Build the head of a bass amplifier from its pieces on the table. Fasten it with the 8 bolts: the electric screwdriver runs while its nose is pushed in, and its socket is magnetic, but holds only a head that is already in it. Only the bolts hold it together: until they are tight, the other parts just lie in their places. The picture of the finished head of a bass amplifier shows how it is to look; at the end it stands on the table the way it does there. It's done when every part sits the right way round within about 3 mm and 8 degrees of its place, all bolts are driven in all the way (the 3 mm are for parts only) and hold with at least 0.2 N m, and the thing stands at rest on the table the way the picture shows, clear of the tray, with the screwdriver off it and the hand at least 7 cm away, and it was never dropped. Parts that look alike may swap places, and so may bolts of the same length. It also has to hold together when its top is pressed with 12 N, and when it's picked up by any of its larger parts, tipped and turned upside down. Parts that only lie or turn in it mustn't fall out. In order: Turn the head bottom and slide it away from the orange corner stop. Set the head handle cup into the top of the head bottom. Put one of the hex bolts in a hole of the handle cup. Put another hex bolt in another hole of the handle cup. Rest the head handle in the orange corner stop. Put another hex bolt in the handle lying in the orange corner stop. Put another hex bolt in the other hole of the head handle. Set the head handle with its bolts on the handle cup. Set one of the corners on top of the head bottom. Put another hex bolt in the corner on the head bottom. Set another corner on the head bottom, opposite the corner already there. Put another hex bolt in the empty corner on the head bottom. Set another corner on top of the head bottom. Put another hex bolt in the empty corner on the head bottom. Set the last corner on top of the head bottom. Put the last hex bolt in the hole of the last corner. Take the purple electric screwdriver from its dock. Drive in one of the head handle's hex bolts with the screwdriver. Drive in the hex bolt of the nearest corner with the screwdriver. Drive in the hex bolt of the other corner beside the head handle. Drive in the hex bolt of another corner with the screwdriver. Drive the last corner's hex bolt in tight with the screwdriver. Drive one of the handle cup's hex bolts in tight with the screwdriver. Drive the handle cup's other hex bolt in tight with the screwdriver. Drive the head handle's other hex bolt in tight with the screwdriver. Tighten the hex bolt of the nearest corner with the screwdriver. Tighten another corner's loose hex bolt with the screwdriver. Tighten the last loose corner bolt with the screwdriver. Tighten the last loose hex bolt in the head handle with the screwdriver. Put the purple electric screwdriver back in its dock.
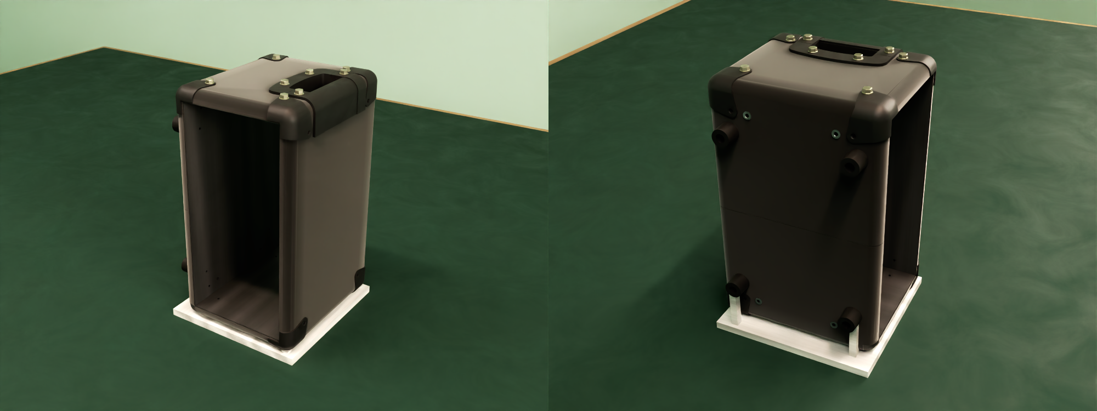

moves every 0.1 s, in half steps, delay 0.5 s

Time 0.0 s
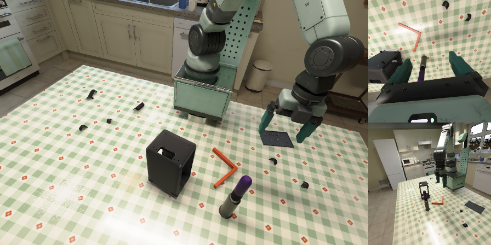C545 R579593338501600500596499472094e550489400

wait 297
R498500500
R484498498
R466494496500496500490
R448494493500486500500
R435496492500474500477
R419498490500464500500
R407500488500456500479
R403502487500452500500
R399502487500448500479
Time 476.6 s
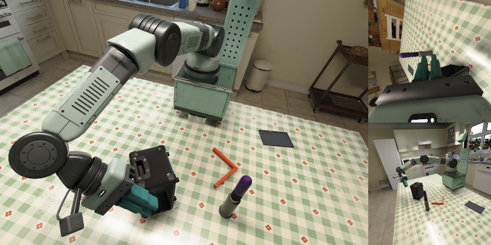C545 R499605287577562487439568460012e491544363

R720524526484502502500
R690532547489500507500e601474513
R664532557493500509500
R624532558496500512500
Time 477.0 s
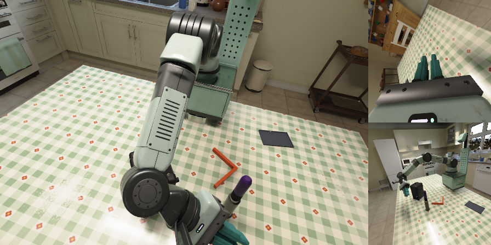C545 R548606272583551477447561441012e513539356

R586524549499498510500e553486515
R552516535499498506500
R520508515
hold
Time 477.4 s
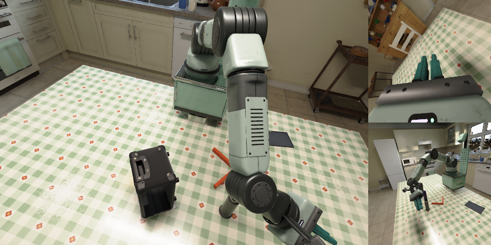C545 R595612277583548471446552434012e537533357

hold
R500498500
hold
hold
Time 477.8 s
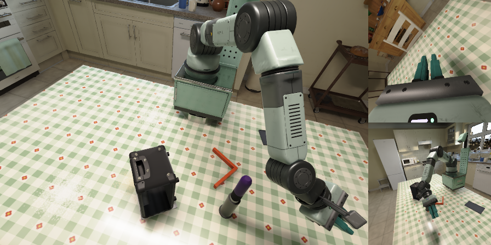C545 R615617287580553470443547432012e549530360

R504502502
R517506512500500502500
R540516531499498506500
R563526557500496512500e548488518
R582538585502496516500
R594548617503494523500
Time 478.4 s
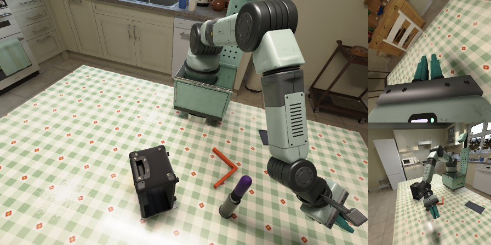C545 R616617288580553470443547432012e549530360

R592560649502490531500
R583568682503484539500
R558574705506480545500
R530570724506474549500e587474578
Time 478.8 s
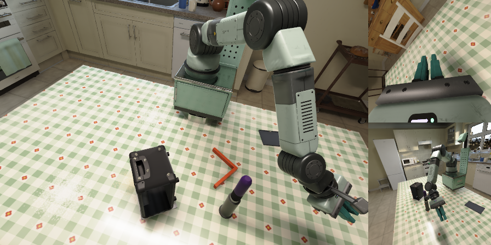C545 R626621297577558472442544431012e554529362

R493564725505470553500
R463554727505466555500
R438540702503468553500e547480573
R422528680504468551500e536484563
